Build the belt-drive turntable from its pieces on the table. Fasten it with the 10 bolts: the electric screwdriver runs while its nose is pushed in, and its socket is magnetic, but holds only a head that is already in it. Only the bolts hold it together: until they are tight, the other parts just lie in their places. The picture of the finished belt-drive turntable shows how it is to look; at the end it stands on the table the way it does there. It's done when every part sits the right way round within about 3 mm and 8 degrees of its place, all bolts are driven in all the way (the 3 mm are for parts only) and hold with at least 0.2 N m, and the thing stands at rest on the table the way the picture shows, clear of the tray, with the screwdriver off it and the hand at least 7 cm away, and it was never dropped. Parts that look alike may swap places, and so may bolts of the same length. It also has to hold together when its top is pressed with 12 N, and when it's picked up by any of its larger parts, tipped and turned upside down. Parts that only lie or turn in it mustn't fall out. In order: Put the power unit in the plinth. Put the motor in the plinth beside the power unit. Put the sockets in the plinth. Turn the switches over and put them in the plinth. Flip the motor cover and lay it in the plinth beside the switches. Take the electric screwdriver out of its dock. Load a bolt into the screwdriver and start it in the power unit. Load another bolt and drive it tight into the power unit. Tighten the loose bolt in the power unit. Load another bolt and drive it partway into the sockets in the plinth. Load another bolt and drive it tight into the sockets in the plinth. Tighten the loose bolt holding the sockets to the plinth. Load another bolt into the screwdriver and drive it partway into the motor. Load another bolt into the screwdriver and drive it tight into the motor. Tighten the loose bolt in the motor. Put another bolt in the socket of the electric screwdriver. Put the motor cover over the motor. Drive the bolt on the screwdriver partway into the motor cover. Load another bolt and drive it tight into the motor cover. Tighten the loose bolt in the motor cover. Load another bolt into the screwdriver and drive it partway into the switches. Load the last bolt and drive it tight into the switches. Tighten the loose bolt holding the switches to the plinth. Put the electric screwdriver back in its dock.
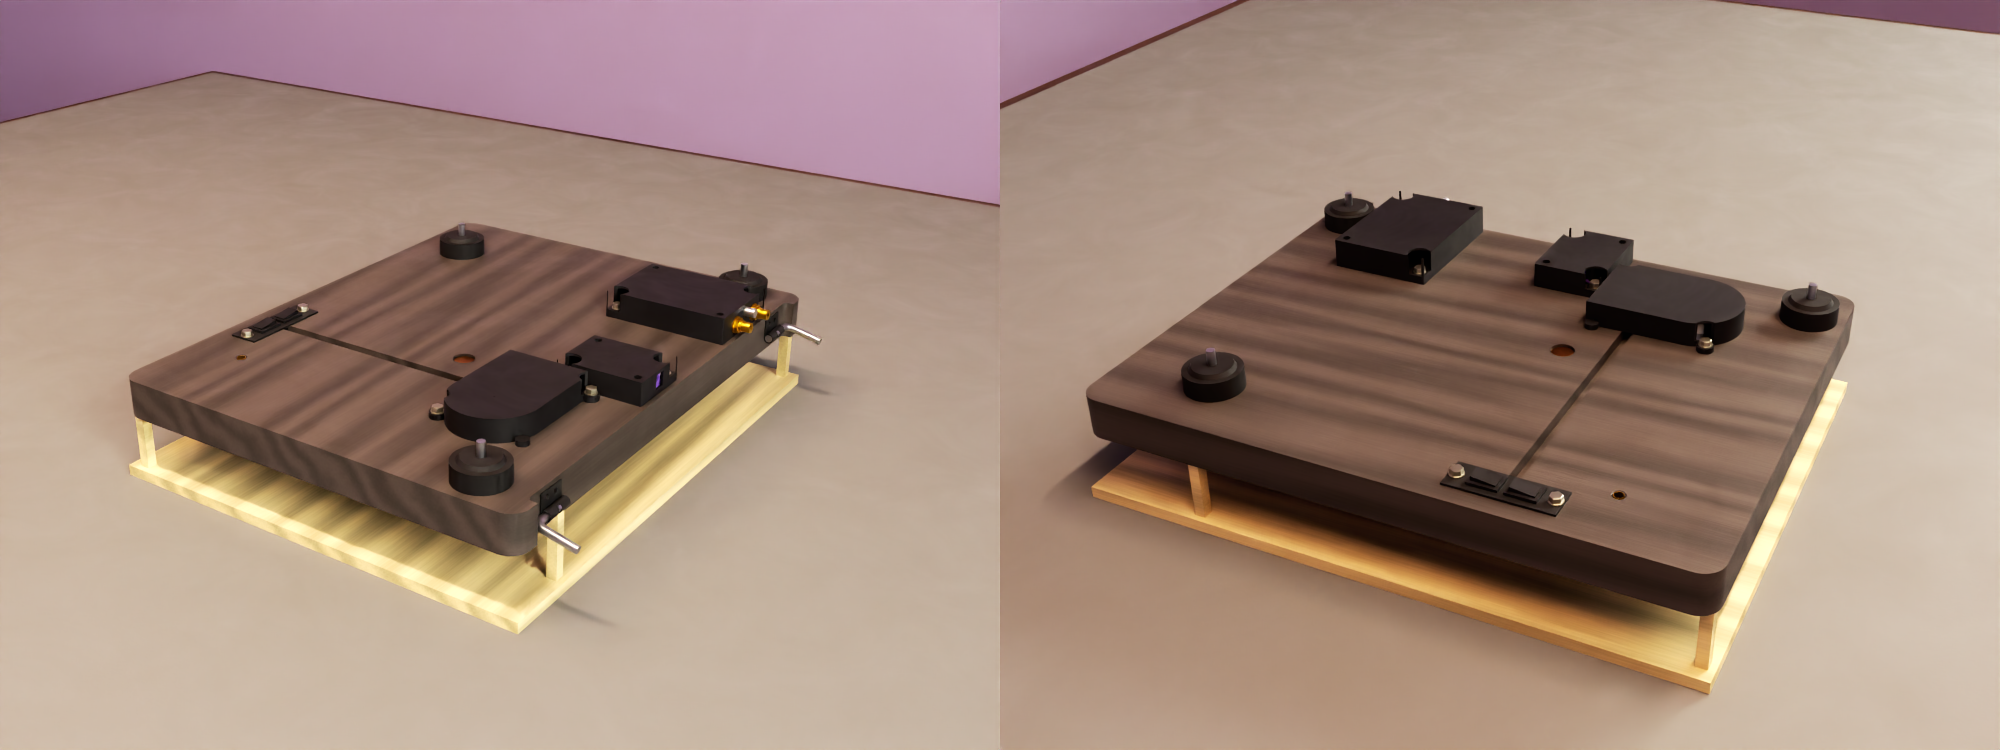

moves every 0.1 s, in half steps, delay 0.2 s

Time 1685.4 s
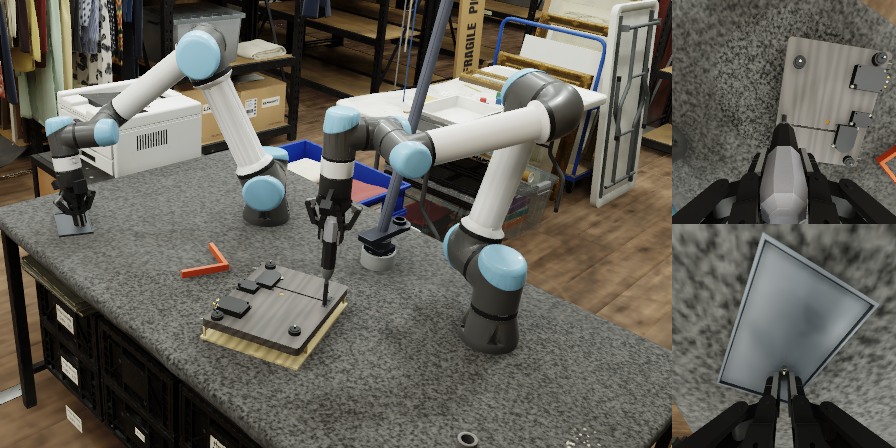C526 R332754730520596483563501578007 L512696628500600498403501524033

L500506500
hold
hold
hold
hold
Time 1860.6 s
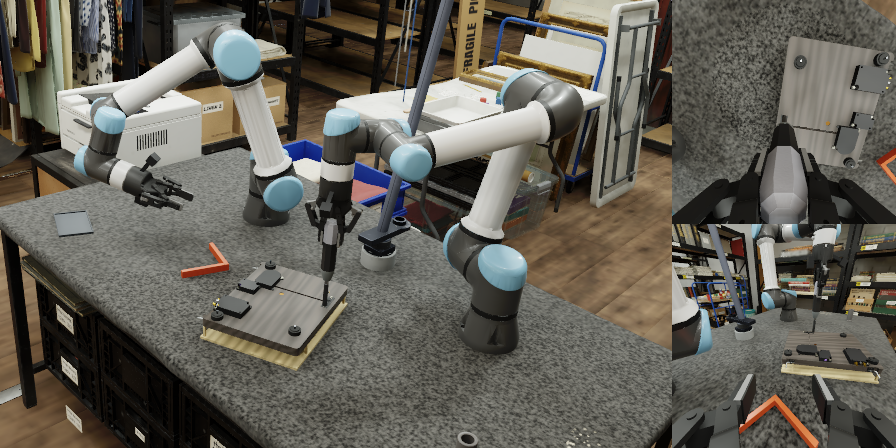C526 R417710688595523477477499403060 L513698627500600498403501523032

L500508500
hold
hold
L502508501
L502510501
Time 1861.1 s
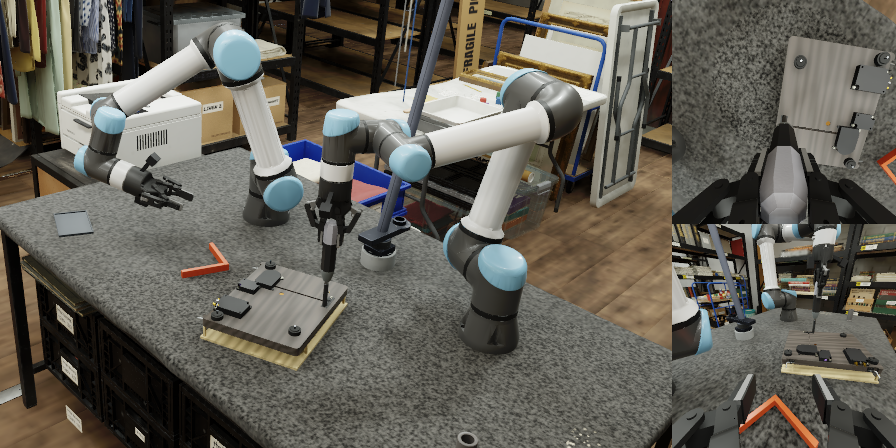C526 R417710688595523477477499403060 L512698627500600498403501523032

hold
hold
hold
hold
hold
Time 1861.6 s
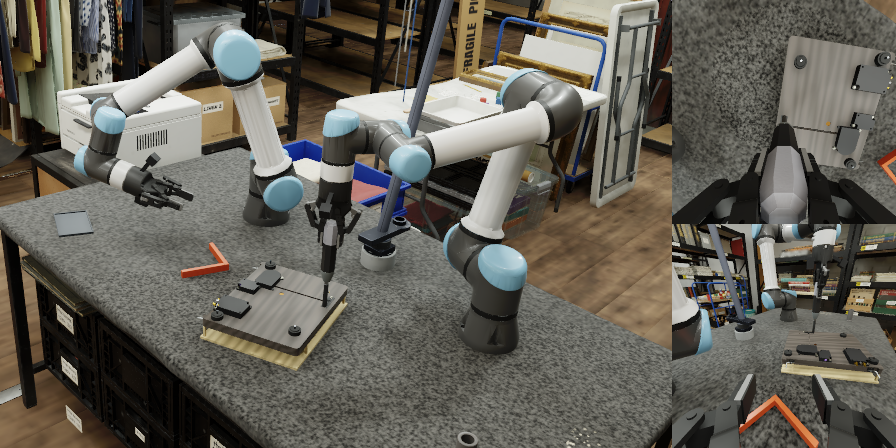C526 R417710688595523477477499403060 L512698627500600497403501523032

hold
hold
hold
hold
hold
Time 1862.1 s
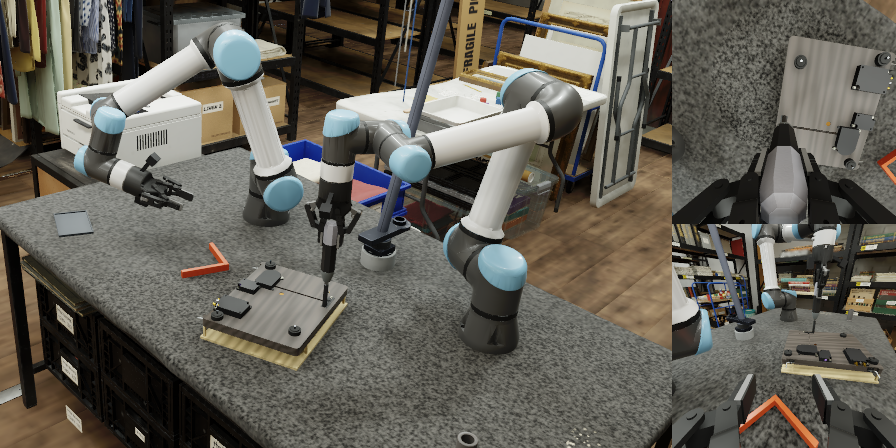C526 R417710688595523477477499403060 L512698627500600497403501523032

L500508500
hold
hold
hold
hold
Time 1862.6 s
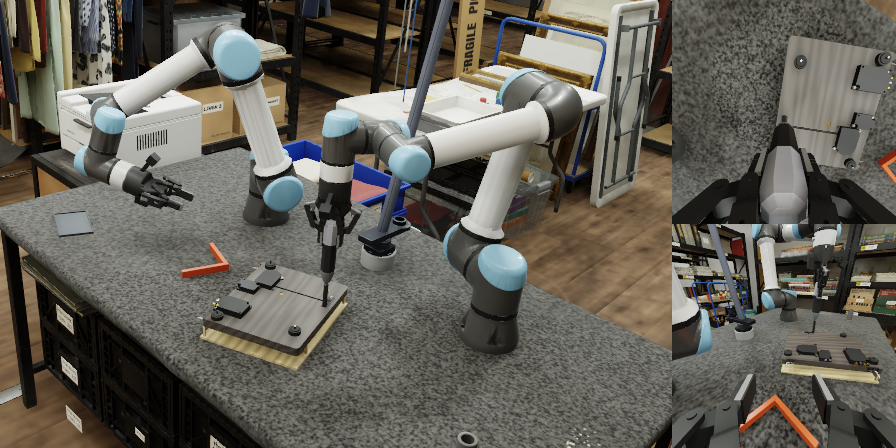C526 R417710688595523477477499403060 L512699627501600498403501523032

hold
hold
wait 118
L502504501
L503500500
L502492501
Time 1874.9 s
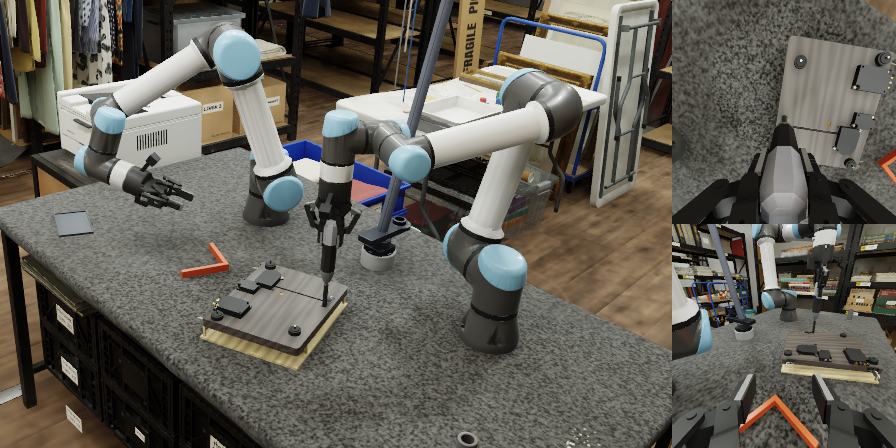C526 R417710688595523477477499403060 L512699627501600498403501523032

L502482501
L505472497
L509464487
L515466474
L524472457
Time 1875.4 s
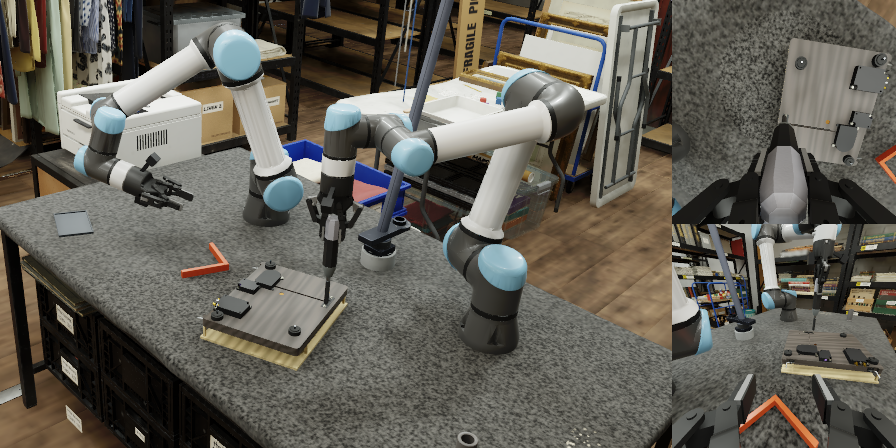C526 R417710688595523477477499403060 L513695627501600498403501523032

L533478438
L543484426500500500500
L549488420
L550488416
L551486412
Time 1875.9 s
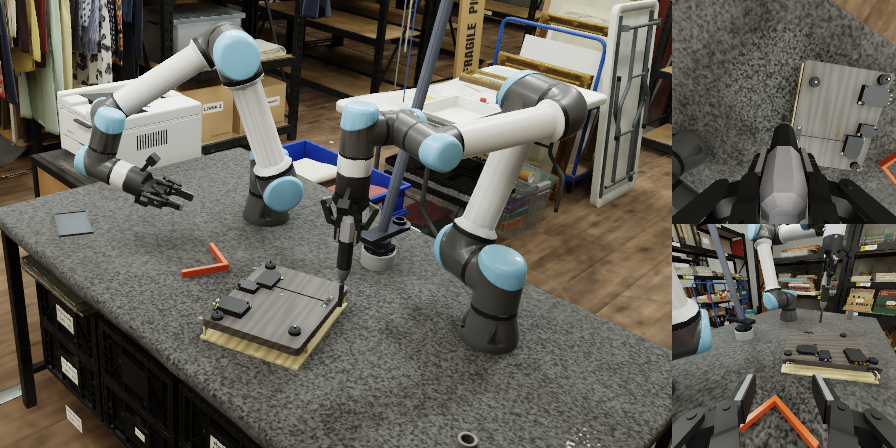C526 R417710688595523477477499403060 L522688612500600499403500523032

L551486412
L551486409
L549488410
L548488412
L551488409
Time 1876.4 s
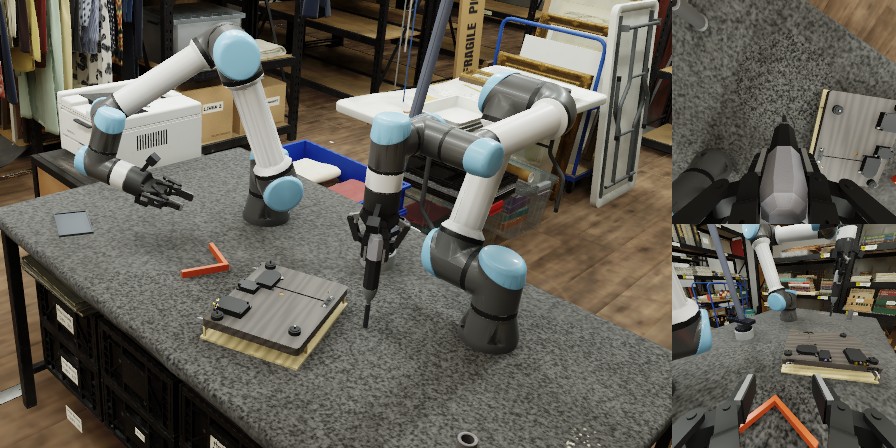C526 R417710688595523477477499403060 L537685587500600499403500523032

L551488409
L549488410
L551488409
L552488410
L552488410
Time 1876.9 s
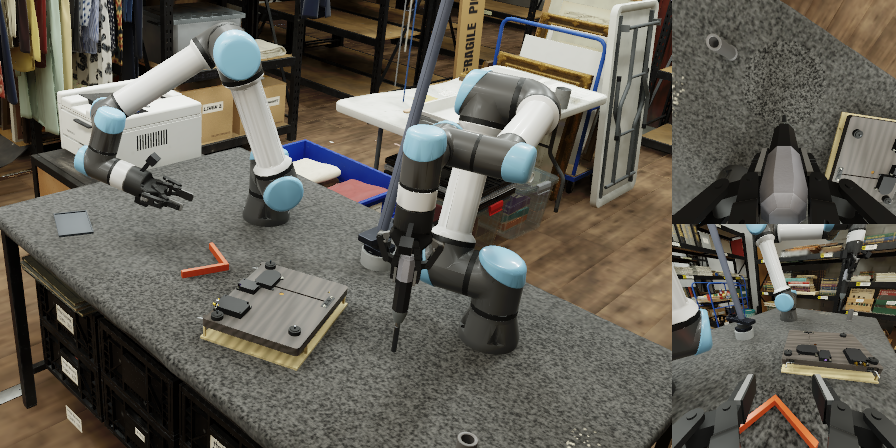C526 R417710688595523477477499403060 L551682563500600500403500523032

L552490410
L550490413
L551488412
L551488412
L550490413
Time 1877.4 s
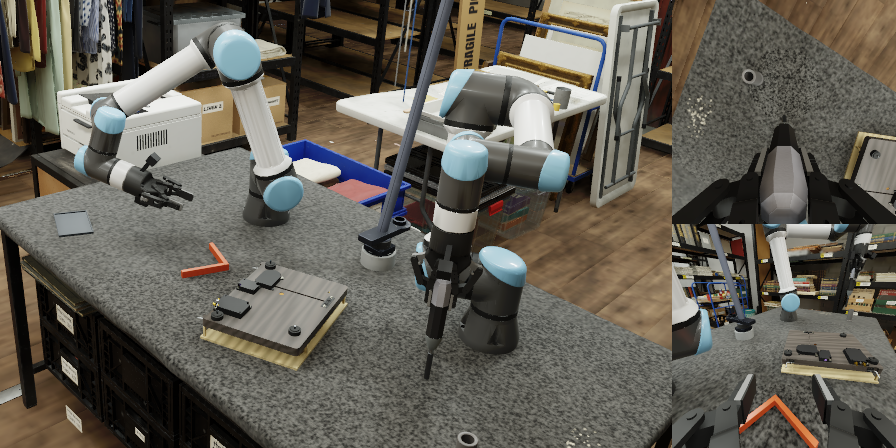C526 R417710688595523477477499403060 L565680539500600499403500523032

L547494416
L542498425
L534508440
L524520457
L515534471
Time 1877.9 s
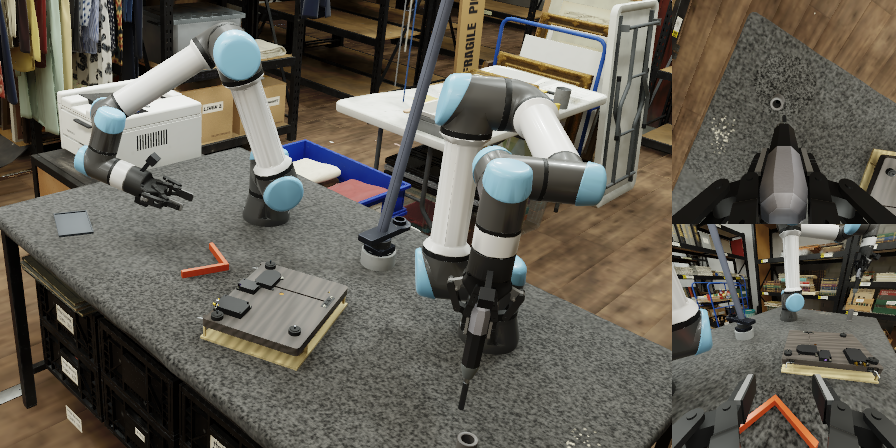C526 R417710688595523477477499403060 L578679516501600499403501523032

L508546485
L504556495
L502560501
L502560501
L500558500
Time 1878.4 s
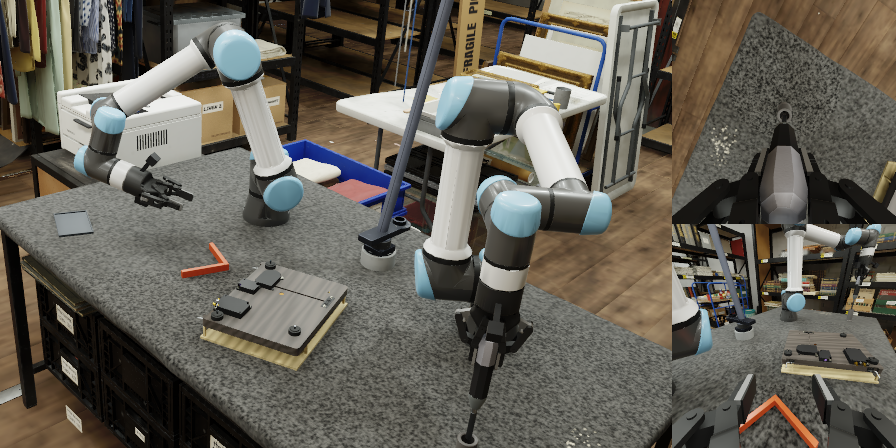C526 R417710688595523477477499403060 L581691511501600499403501523032

L500552500
L500546503
L500530503
L500518500
L498508499
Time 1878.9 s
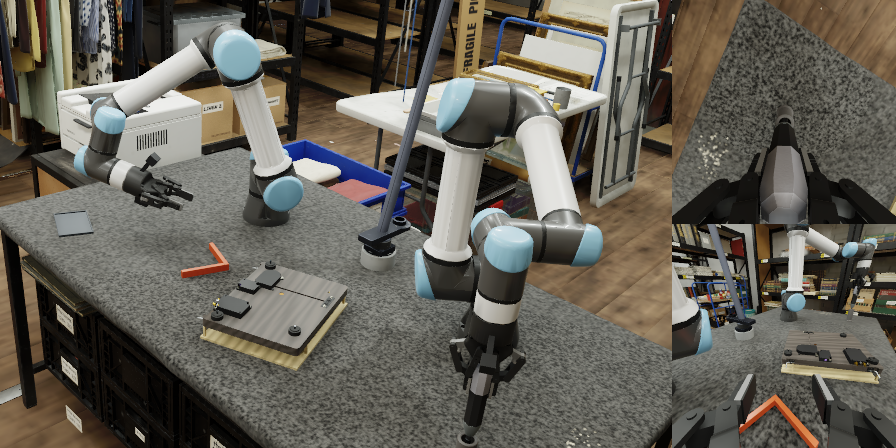C526 R417710688595523477477499403060 L581705511501600499403501523032

L500502500
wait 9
L500498500
L498500499
L497504500
L499508502
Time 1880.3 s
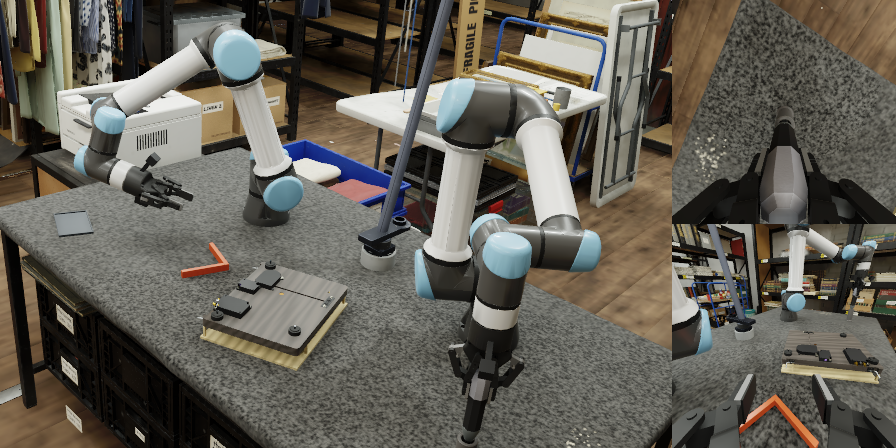C526 R417710688595523477477499403060 L581708511501600499403501523032

L500508500
L500508500
hold
L499502502
L499502502
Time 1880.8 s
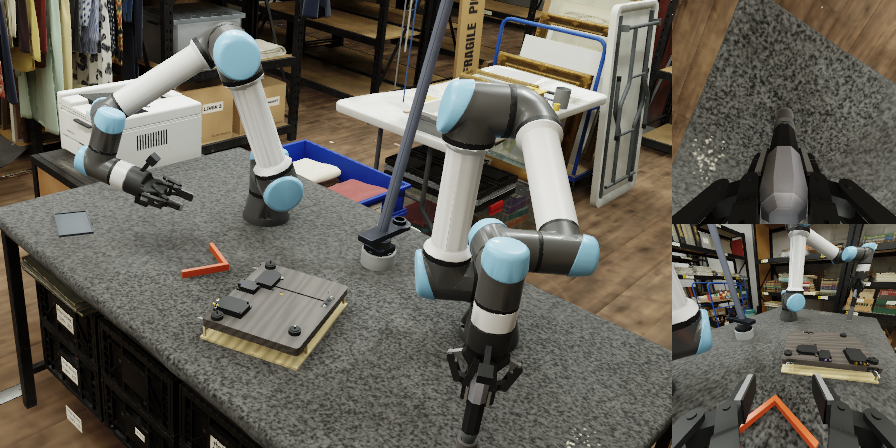C526 R417710688595523477477499403060 L581711511501600499403501523032

L500498500500500500500
hold
hold
hold
hold
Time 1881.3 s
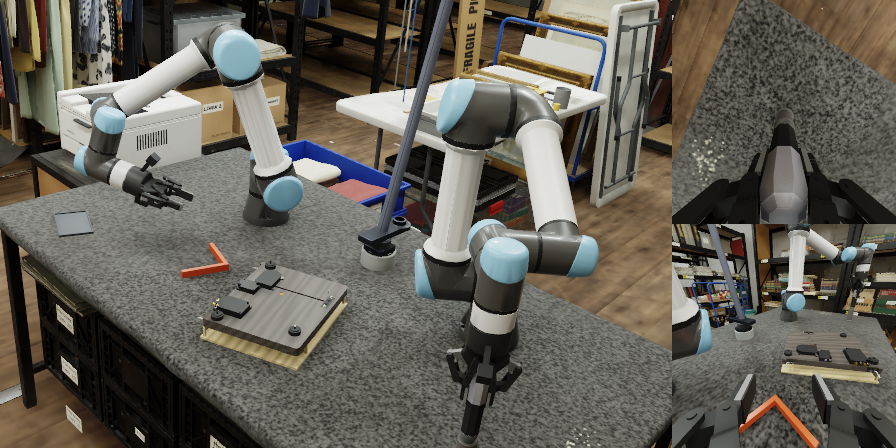C526 R417710688595523477477499403060 L581711511501600498403501523032

hold
hold
hold
hold
hold
L502500501500500500523
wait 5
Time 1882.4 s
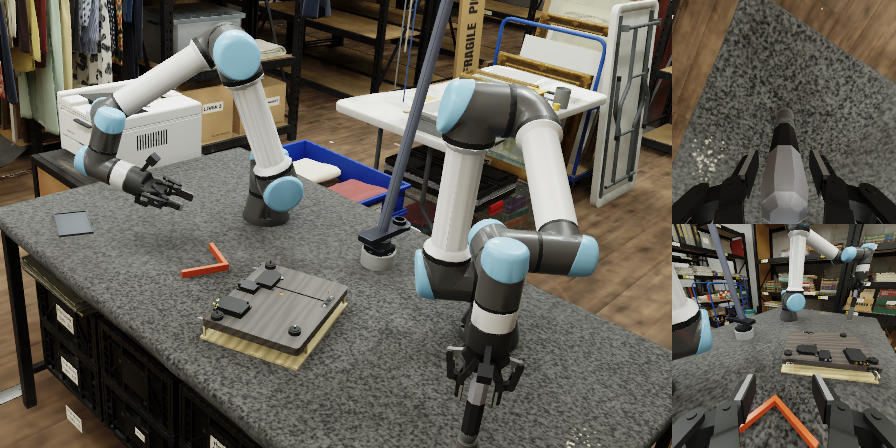C526 R417710688595523477477499403060 L581711511501600498403501523056

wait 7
L500492500
L500482500
L500466500
L500452500
L498434499
L499426502
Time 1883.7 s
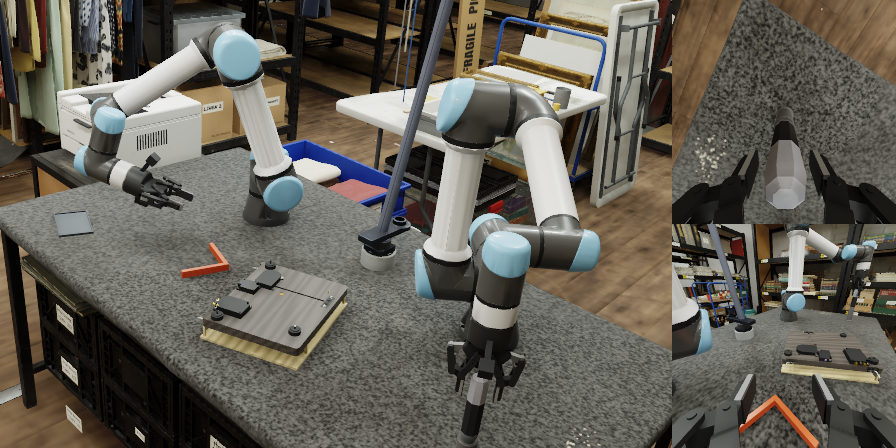C526 R417710688595523477477499403060 L581708511501600498403501523056

L499426502
L500436500
L501450498
L500468500
L500484500
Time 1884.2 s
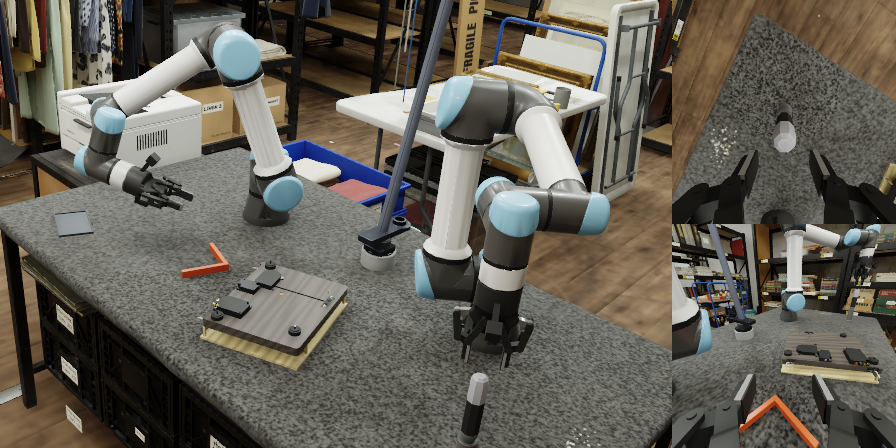C526 R417710688595523477477499403060 L581688511501600498403501523056

hold
hold
hold
hold
hold
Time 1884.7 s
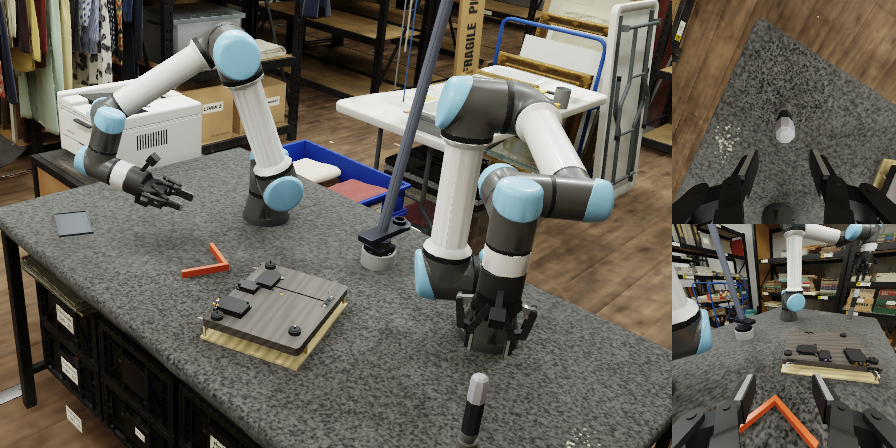C526 R417710688595523477477499403060 L581684511501600498403501523056

hold
hold
hold
hold
hold
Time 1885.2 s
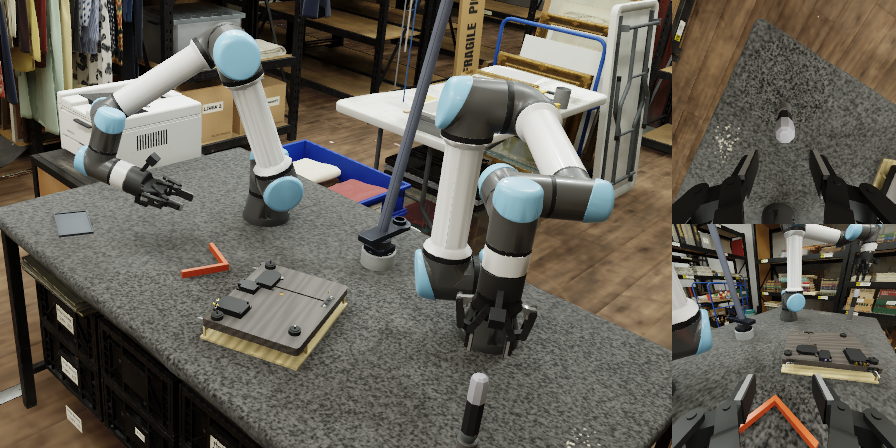C526 R417710688595523477477499403060 L581684511501600498403501523056

done
